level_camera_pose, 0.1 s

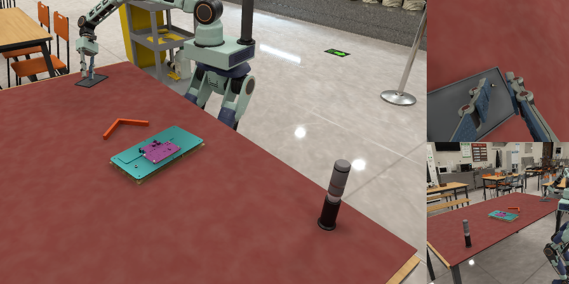R -632 623 1530, 9 70 -71, -51 -58 -63, 28. Base. Camera 671, 0 56 83, 100 1 0
R342656633509570429449442437028 B500500500

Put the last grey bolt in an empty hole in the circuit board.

R342656633504565424439442446028
